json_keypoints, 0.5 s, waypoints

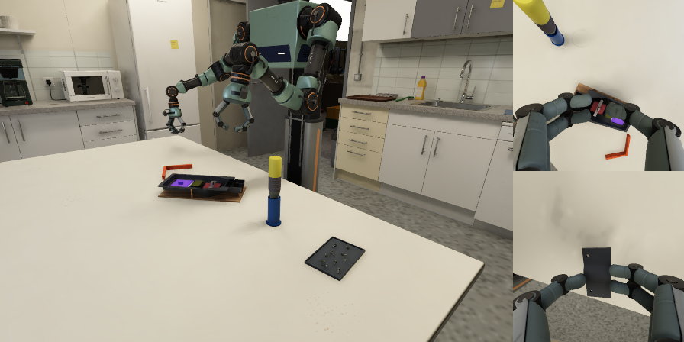R 352 -590 850, 0 10 -100, 33 -94 -9, 29, tips 0 -25 130, 12 22 131, -12 21 131. L 542 272 1027, 25 1 -97, 89 -41 22, 18, tips 0 18 129, 12 -17 130, -12 -17 130. Base. Camera 1042 1013 1221, -59 -73 -35, -78 63 0
{"right": {"points": [352.3, -601.2, 969.0, 343.6, -566.4, 851.9, 359.8, -612.8, 847.3], "thumb": [0.0, -25.1, 130.0], "index": [11.5, 21.5, 131.0], "middle": [-11.5, 21.4, 130.8]}, "left": {"points": [512.9, 271.2, 1143.5, 559.3, 264.6, 1031.3, 525.7, 280.1, 1023.0], "thumb": [0.0, 18.3, 129.1], "index": [11.5, -16.6, 130.3], "middle": [-11.5, -17.0, 130.1]}, "base": [0.0, 0.0, 0.000]}

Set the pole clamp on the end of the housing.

{"right": {"points": [385.2, -548.5, 969.0, 372.7, -530.0, 849.8, 400.6, -550.4, 848.7], "thumb": [0.0, -18.7, 127.1], "index": [11.5, 17.6, 129.5], "middle": [-11.5, 16.7, 129.2]}, "left": {"points": [512.6, 271.3, 1143.6, 559.1, 264.6, 1031.5, 525.4, 280.2, 1023.1], "thumb": [0.0, 18.6, 129.1], "index": [11.5, -16.7, 130.3], "middle": [-11.5, -17.1, 130.0]}, "base": [0.1, 0.1, 0.000]}
